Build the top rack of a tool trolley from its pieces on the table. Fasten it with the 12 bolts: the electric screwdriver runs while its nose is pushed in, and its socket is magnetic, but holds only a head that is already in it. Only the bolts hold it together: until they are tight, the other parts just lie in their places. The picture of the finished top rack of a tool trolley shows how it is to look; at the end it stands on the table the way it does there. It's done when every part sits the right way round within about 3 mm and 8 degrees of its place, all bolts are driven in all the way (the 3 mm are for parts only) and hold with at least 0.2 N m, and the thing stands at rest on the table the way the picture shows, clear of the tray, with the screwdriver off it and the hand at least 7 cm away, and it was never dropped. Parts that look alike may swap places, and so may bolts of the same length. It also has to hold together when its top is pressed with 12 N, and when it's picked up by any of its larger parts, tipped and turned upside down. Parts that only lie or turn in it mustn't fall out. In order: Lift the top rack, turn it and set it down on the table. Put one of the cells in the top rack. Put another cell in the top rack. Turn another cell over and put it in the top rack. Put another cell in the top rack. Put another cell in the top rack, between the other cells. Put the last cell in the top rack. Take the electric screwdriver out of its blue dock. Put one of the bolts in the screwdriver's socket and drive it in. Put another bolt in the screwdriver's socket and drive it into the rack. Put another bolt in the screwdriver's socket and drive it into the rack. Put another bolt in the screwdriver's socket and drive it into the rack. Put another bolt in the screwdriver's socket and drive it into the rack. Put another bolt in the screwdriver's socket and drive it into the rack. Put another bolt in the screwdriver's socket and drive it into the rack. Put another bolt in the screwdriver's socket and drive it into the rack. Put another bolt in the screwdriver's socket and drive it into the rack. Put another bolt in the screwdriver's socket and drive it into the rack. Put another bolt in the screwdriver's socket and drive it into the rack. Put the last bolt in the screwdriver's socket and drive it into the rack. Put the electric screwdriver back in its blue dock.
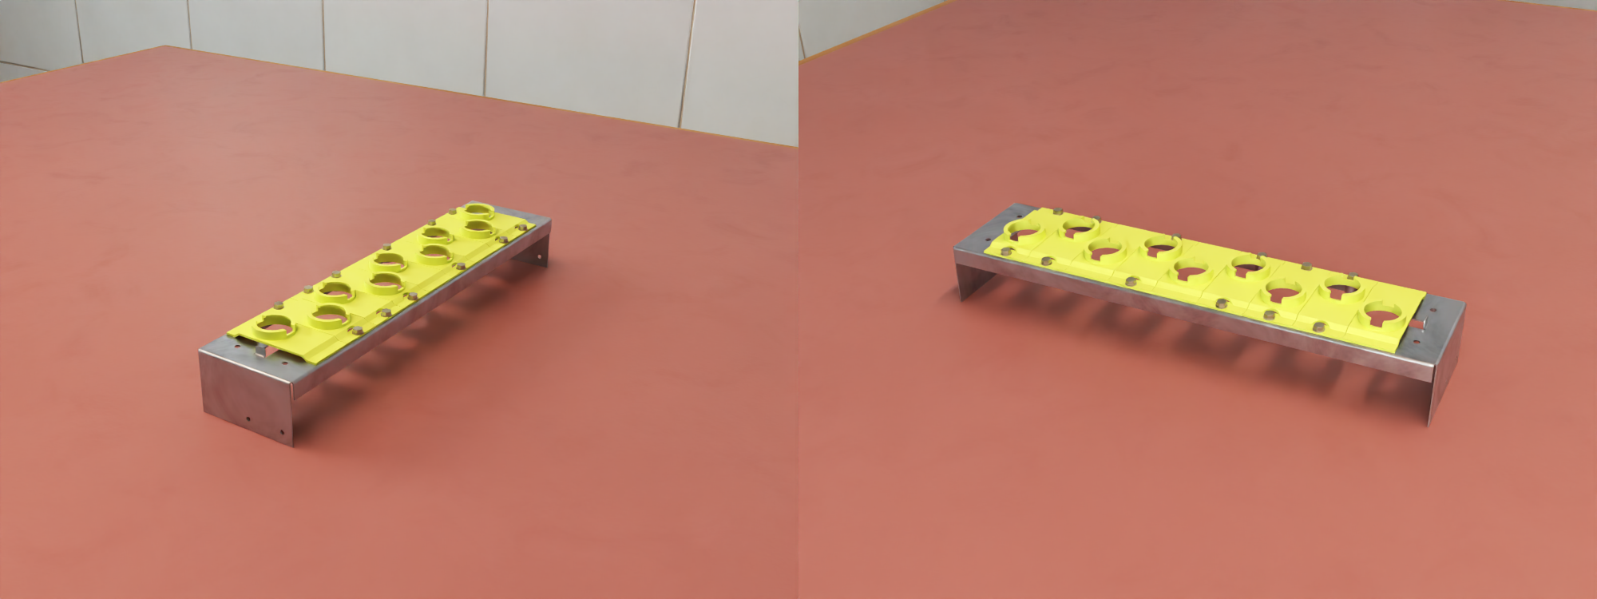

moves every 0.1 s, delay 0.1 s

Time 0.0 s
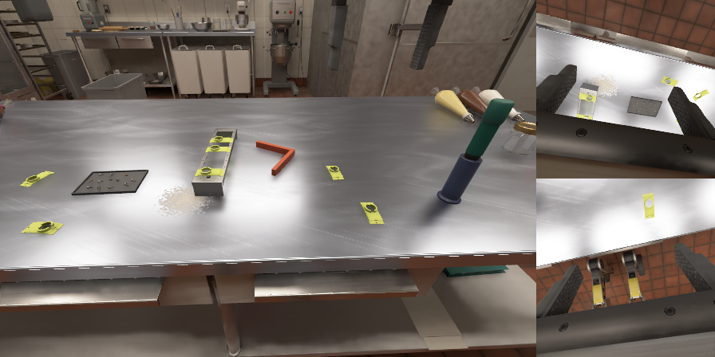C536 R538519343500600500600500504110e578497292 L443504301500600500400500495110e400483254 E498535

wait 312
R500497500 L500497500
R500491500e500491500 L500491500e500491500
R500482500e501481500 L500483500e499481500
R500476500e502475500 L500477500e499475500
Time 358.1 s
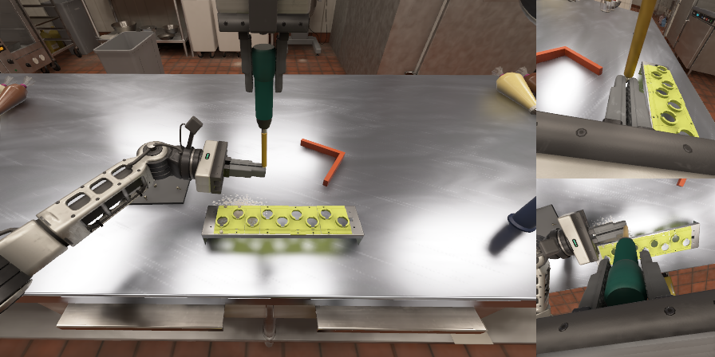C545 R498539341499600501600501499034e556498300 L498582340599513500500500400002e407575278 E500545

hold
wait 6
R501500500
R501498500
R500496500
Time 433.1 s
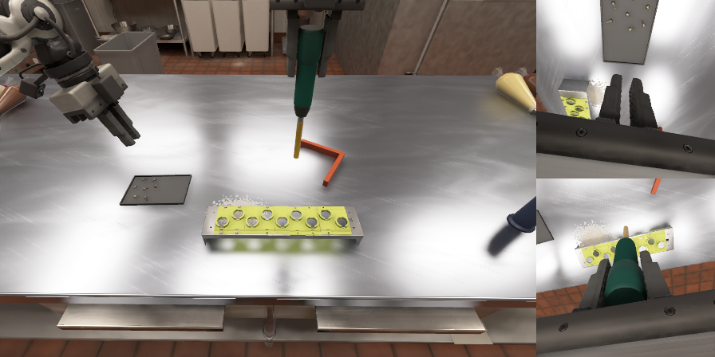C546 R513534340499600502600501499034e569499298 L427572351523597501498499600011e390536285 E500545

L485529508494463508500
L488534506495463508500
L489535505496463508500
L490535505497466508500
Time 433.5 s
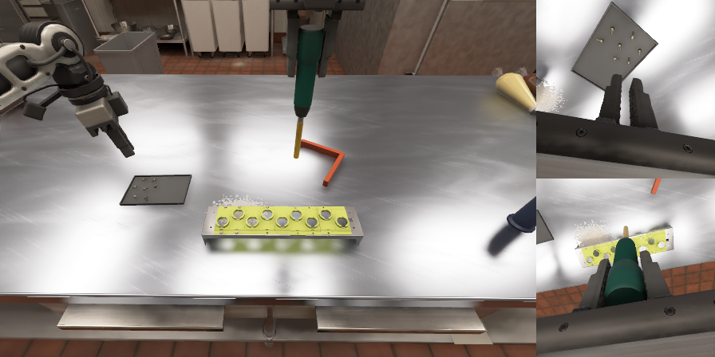C546 R513534340499600502600501499034e569499298 L421583354512599502450504587011e391539286 E500545

L492533504498471507500
L494529502499478505500
L496524500499485503500
L498516500499492502500
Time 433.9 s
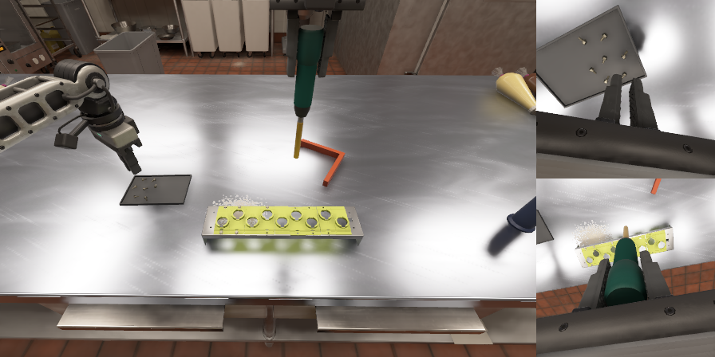C546 R513534340499600502600501499034e569499298 L417599355500600501416500554011e394545287 E500545

L499510500
L500505500
hold
hold
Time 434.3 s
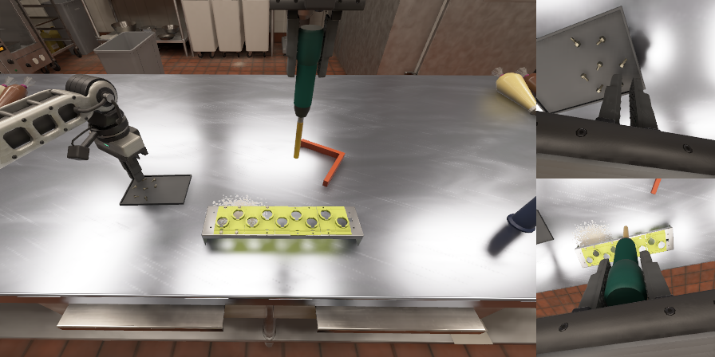C546 R513534340499600502600501499034e569499298 L417603356499600500414499550011e395546287 E500545

hold
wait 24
L500500500500500500510
L500498500500501500500
L500494500500502500540
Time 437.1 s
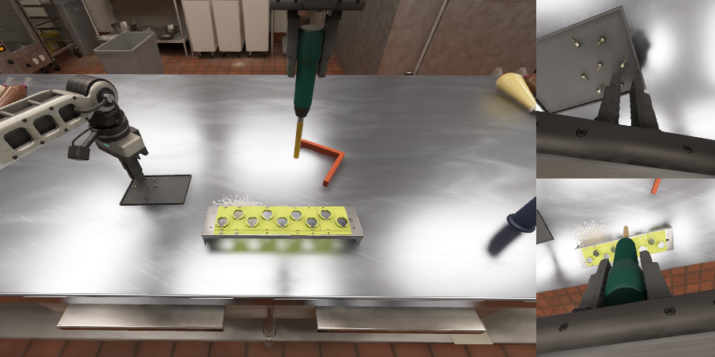C546 R513534340499600502600501499034e569499298 L417603356499600500414499551021e395546287 E500545

L501490501500506500500
L502487502500512500533
L505486504500520499500
L506486505500527499528
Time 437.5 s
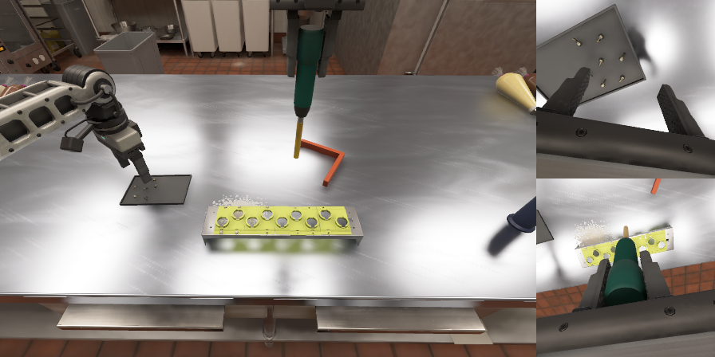C546 R513534340499600502600501499034e569499298 L418598356499600500422499562083e395544288 E500545

L507487506500533500500
L507488507500537500500
L507488508500538500500
L508489507500538500500
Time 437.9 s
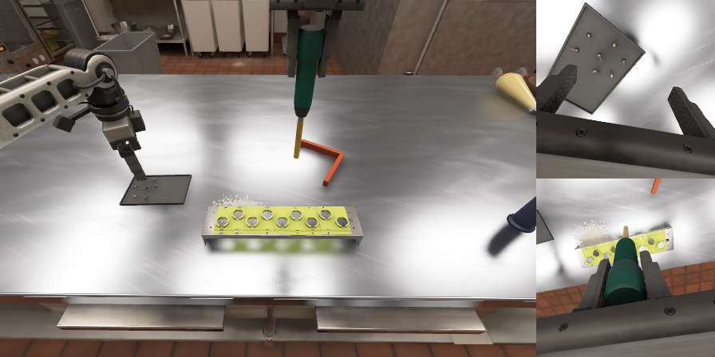C546 R513534340499600502600501499034e569499298 L421592360500600500470500595110e398541291 E500545

L508489507500538500500
L508489508500539500500
L508489508500539500500
L508489507500539500500
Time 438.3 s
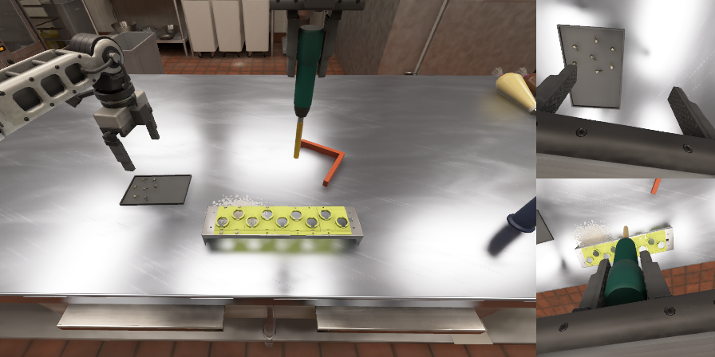C546 R513534340499600502600501499034e569499298 L424588363500600500522500598110e401538294 E500545

L507489507501538500500
L507489507501538500500
L508488508500538500500
L509489508500539500500
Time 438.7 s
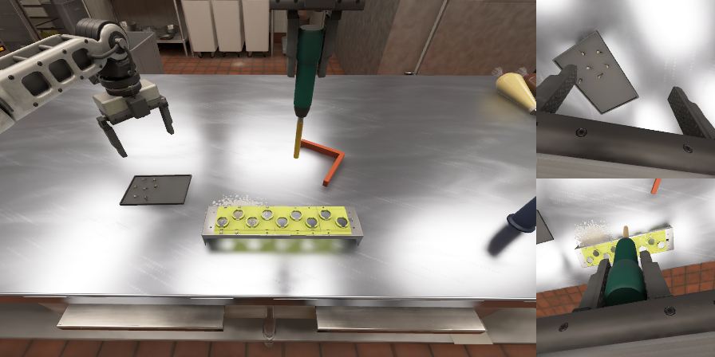C546 R513534340499600502600501499034e569499298 L428582366500600500577500564110e407534298 E500545

L508489507500539500500
L507489507500538500500
L508489506500538500500
L509490505500538500500
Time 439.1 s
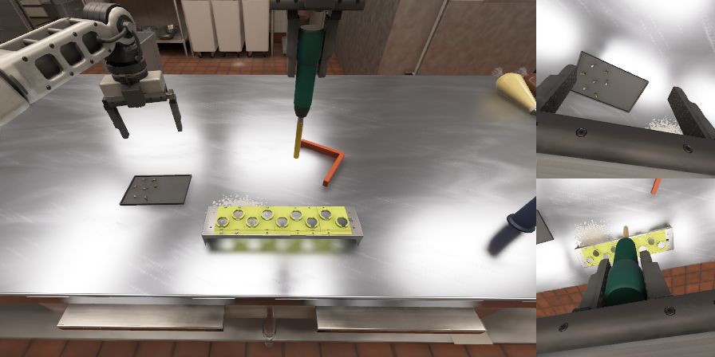C546 R513534340499600502600501499034e569499298 L431578369500600500599500517110e411532300 E500545

L510492502500539500500
L510495499500539500500
L510498495500538500500
L511499492500538500500
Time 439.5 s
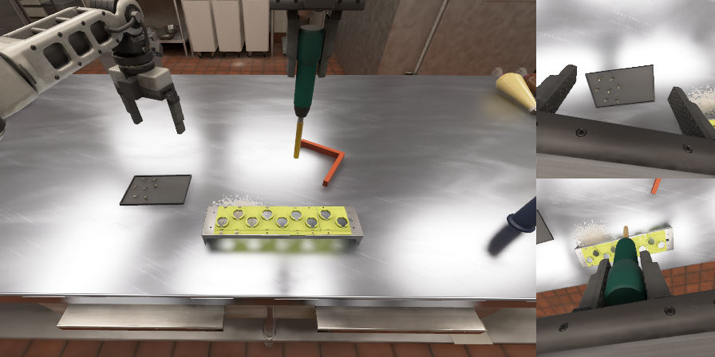C546 R513534340499600502600501499034e569499298 L436575369499600500588500452110e414529301 E500545

L509501490500538500500
L506503489500538500500
L501505489500538499500
L497506489500539499500
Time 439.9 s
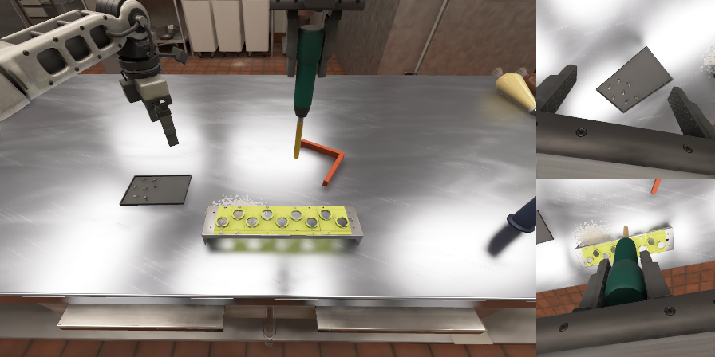C546 R513534340499600502600501499034e569499298 L439576364499600500546500411110e409530299 E500545

L495507488500539500500
L495508488500538500500
L494508488499538500500
L493507487499538500500
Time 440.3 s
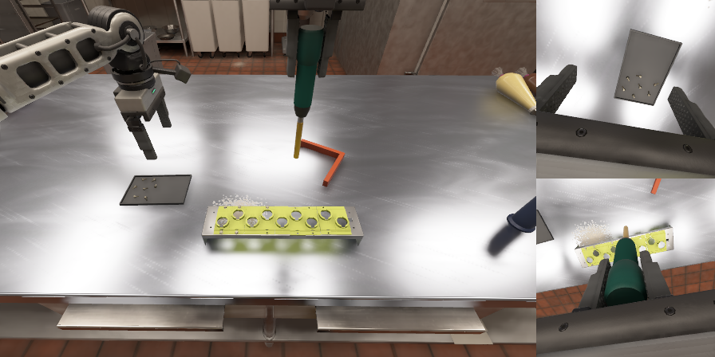C546 R513534340499600502600501499034e569499298 L437579359499600500488500401110e403532296 E500545

L493507487500538500500
L494507488500538500500
L495508488500538500500
L495508488500539500500
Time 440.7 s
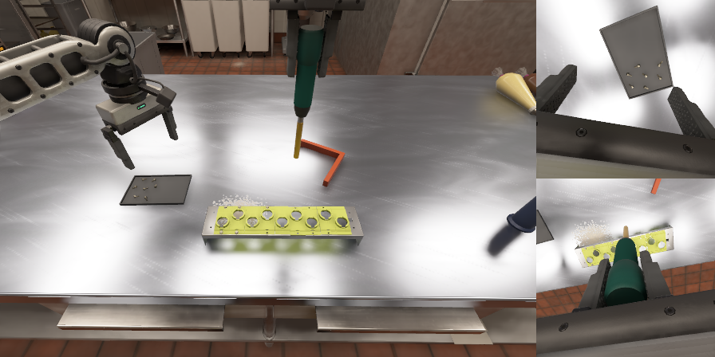C546 R513534340499600502600501499034e569499298 L434583354499600501435500424110e397534291 E500545

L494508488499539500500
L494507488499538500500
L495507489500535500500
L495506490500531500500
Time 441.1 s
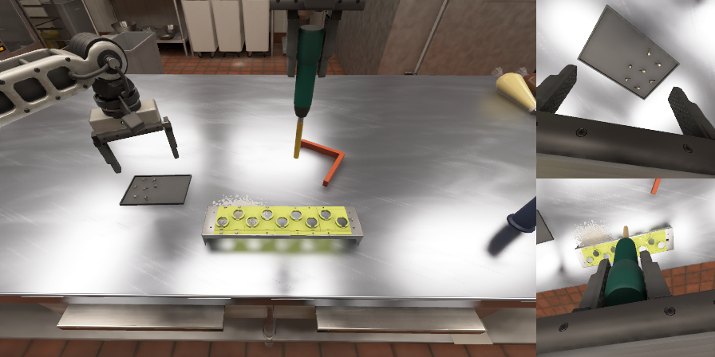C546 R513534340499600502600501499034e569499298 L432586349499600500406500466110e394535289 E500545

L496505492500524500500
L497503495500516500500
L498501497500508500500
L500500499500503500500
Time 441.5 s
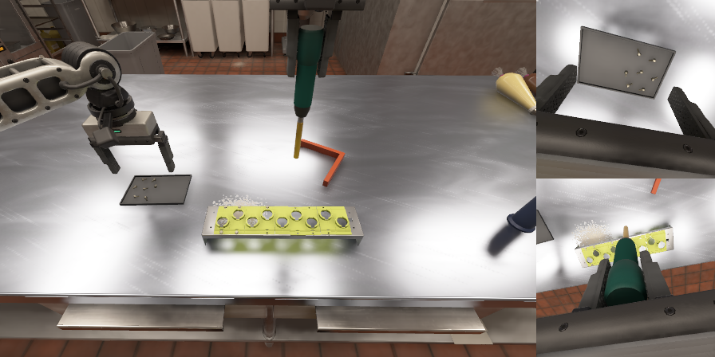C546 R513534340499600502600501499034e569499298 L430588346500600501400500498110e391535286 E500545

L500500500
L500500500
hold
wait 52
L500500500500499500469
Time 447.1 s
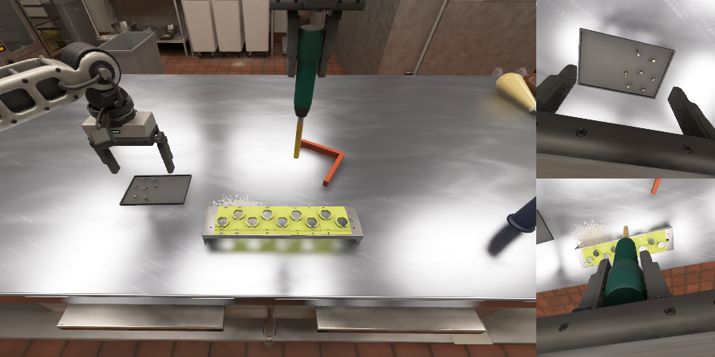C546 R513534340499600502600501499034e569499298 L430588346500600501400500499110e390536285 E500545

L500500500500495500500
L499501501500489500460
L498501501500481500469
L498501501500474500461
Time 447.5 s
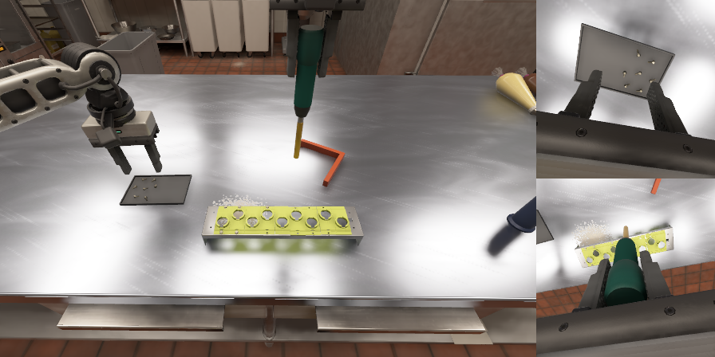C546 R513534340499600502600501499034e569499298 L430588346500600500402500482048e390536285 E500545

L498502502500467500500e500498500
L498503502500463500493
L497502502500461500500
L497502502500460500500
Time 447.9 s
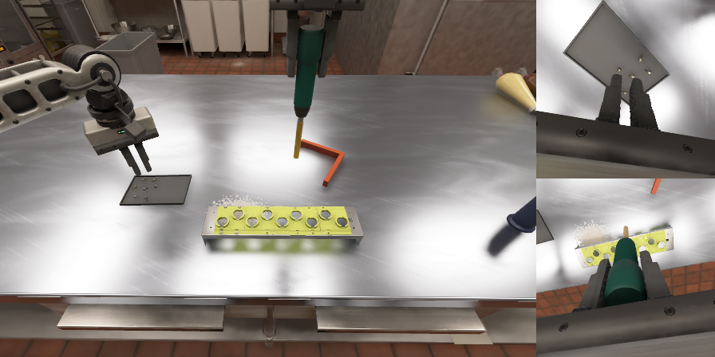C546 R513534340499600502600501499034e569499298 L429589347499600500421500439011e391536286 E500545

L497502502500461500500
L497502502500461500500
L497502502500461500500
L497502502501461500500
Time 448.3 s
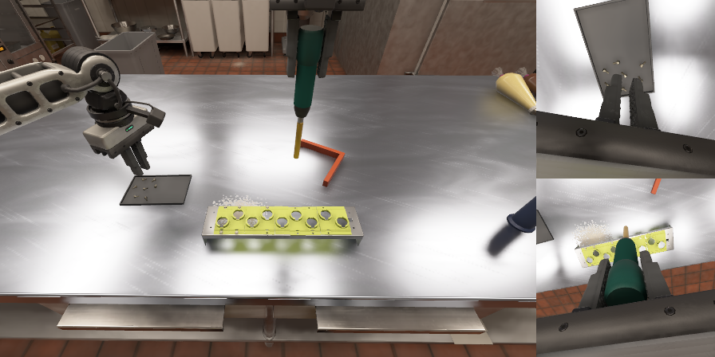C546 R513534340499600502600501499034e569499298 L427590348499600500477500403011e391537286 E500545

L497502502501460500500
L497503502500460499500
L497503502500461500500
L497503502500461500500
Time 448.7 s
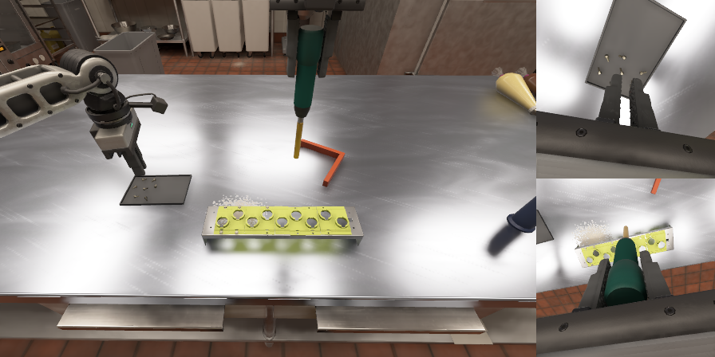C546 R513534340499600502600501499034e569499298 L426591349500600500537500407011e391538286 E500545

L497502502500461500500
L497502503500461500500
L497502503500461500500
L498502502500461500500
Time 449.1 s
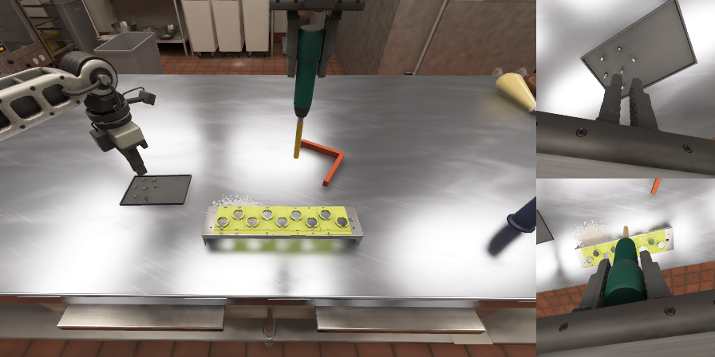C546 R513534340499600502600501499034e569499298 L425592350500600500583500444011e392539286 E500545

L498502501500461500500
L497502502500461500500e500498500
L497502502500460500500
L497502502500460500500
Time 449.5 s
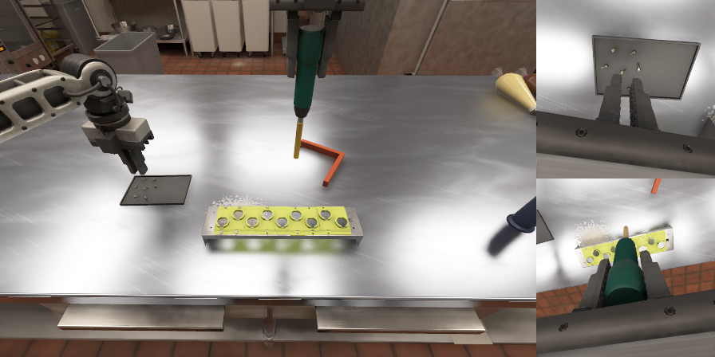C546 R513534340499600502600501499034e569499298 L423593351500600500600500501011e392539286 E500545

L498503502500461500500
L498503502500461500500
L497502502500461500500
L496502502500461500500
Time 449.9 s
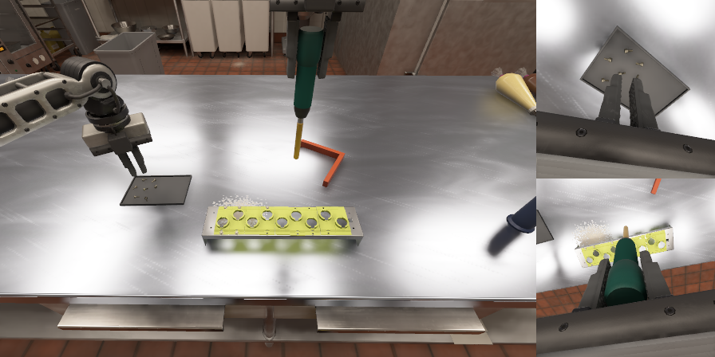C546 R513534340499600502600501499034e569500298 L422595352500600500582500558011e392541286 E500545

L497502502500461501500
L497503502500461501500
L497503502500460500500
L497502502500460500500
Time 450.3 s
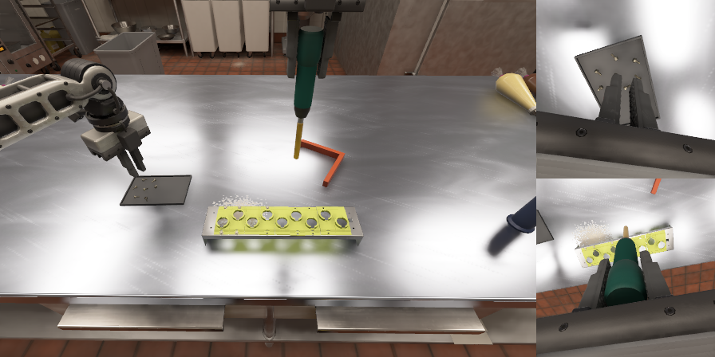C546 R513534340499600502600501499034e569500298 L421596353499600500541500591011e393541286 E500545

L497502502500461500500
L497502502500461500500
L497502502500461500500
L498502502500461500500
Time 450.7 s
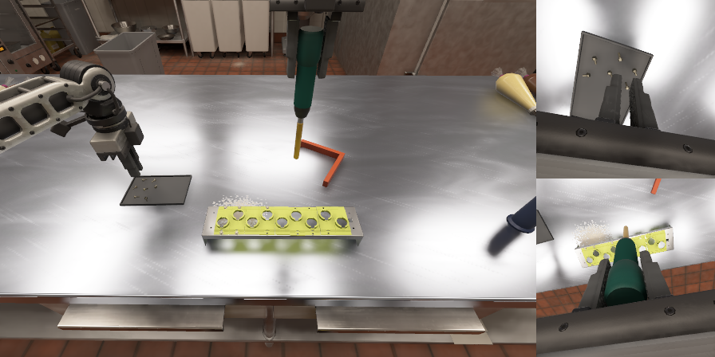C546 R513534340499600502600501499034e569500298 L419597354500600500474500597011e393543287 E500545

L498503502500461500500
L497503502500462500500
L497505502500466500500
L498508501500472500500
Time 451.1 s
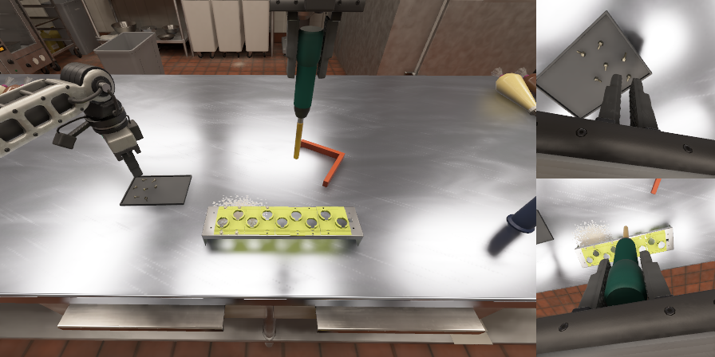C546 R513534340499600502600501499034e569500298 L418598355500600500426500568011e394544287 E500545

L499510501500480500500
L499510501500487500500e502510499
L499509500
L500507500500499500500
